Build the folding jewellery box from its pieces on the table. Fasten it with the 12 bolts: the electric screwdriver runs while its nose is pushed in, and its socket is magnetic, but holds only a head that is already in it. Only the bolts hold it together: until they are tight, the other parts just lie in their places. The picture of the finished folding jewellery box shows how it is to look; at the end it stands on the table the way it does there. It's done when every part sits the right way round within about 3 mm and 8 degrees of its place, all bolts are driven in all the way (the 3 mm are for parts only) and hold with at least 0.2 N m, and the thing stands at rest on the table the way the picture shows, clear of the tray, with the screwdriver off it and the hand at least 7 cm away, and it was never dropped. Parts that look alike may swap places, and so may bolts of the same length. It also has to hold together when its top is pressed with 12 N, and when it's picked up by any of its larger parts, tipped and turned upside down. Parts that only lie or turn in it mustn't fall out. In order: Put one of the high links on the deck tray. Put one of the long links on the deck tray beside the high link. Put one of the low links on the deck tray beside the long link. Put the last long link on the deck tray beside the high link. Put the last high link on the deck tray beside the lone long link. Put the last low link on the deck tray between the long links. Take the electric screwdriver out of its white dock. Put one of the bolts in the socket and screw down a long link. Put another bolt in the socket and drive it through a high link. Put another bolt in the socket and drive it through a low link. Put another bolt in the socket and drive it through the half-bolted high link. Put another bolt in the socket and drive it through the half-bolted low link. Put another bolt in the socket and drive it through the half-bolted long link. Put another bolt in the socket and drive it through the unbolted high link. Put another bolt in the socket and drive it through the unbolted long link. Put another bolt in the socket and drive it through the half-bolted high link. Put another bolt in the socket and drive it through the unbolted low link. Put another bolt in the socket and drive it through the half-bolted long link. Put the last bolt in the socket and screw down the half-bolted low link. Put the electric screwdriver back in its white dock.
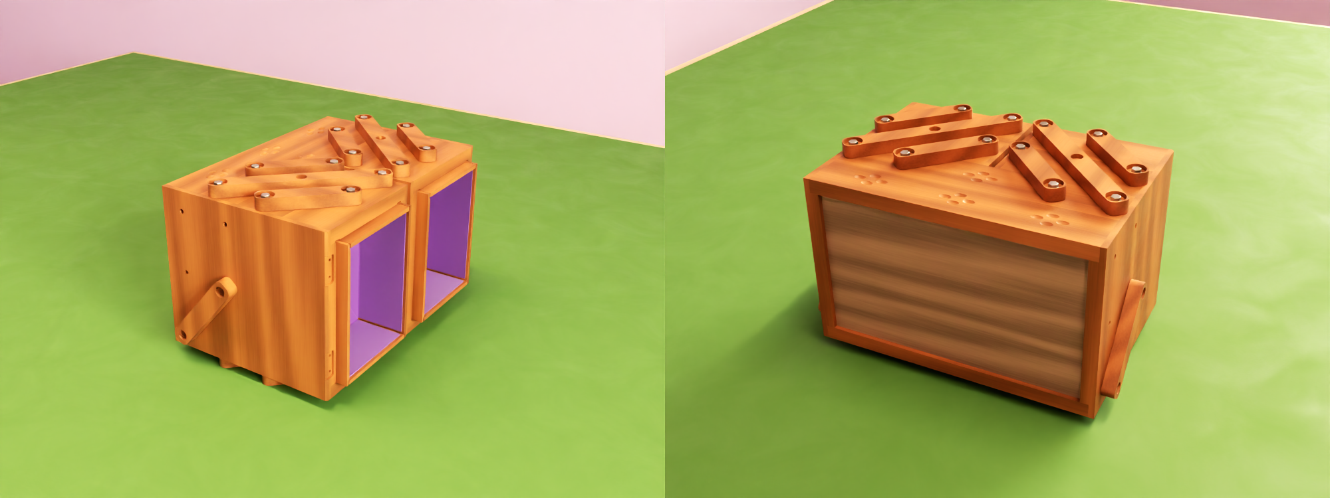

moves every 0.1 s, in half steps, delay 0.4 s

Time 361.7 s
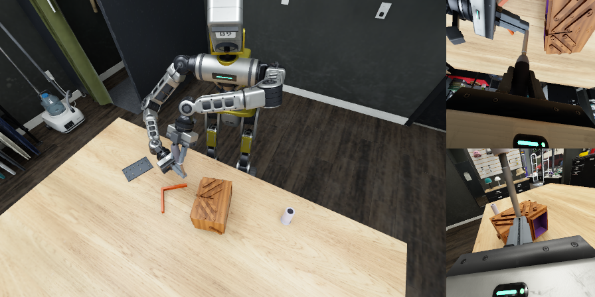C551 R450704378570509429429500430002e392694486 L448671376470585456582499443029e535620408

hold
hold
R501498498
R501502498
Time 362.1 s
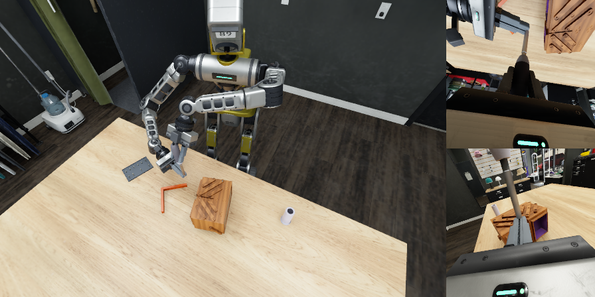C551 R450702377571509430429500429001e391693485 L448670375470585456582500443029e535620408

R501506498
R500508500
hold
R500502500
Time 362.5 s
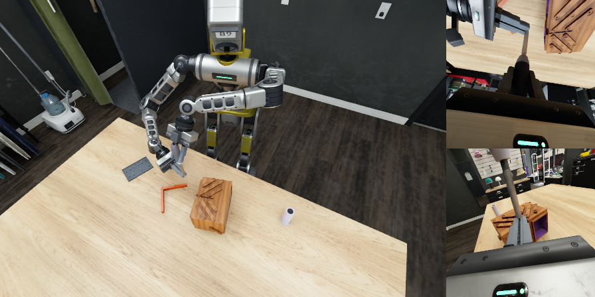C551 R450702377571509430429500429002e392693485 L448670375470585456582500443029e536620408

hold
hold
hold
hold
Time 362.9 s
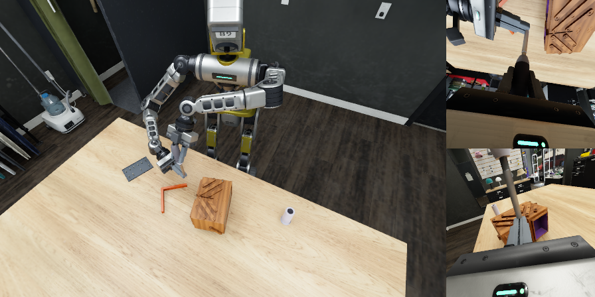C551 R450704377571509430430500429001e392694486 L448671375470585456582500443029e536620408

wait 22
R500500500500502500514
R500500500500502500512
R502498501
R502500501
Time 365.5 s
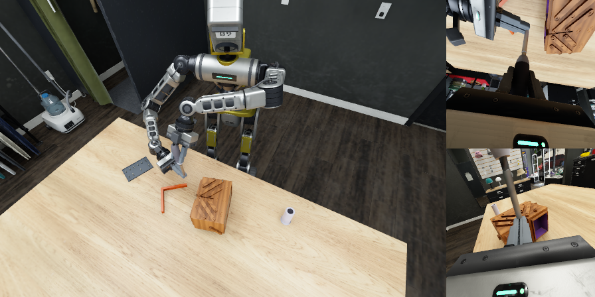C551 R450704377571509430430500429001e393694486 L448671375470585456582500443029e536621408

R502502501
R495504509 L500490500
R485504517 L500476500
R464510532505500503500 L519466500
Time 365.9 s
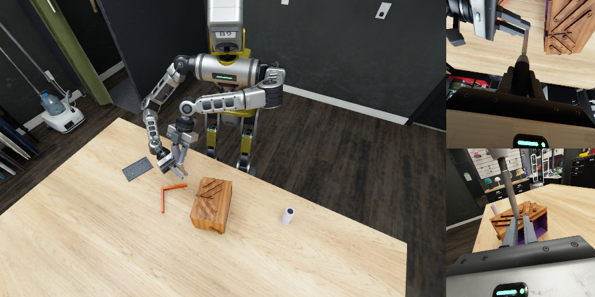C551 R450704377570509429429500430013e392694486 L448671376470585457582500443029e535621408

R445516549511500509504 L542466500500502500500
R433522557519498519500 L570480500
R424528559530498528500 L591502504498504499500
R420530559537500532500 L597520505497504501500e598498496
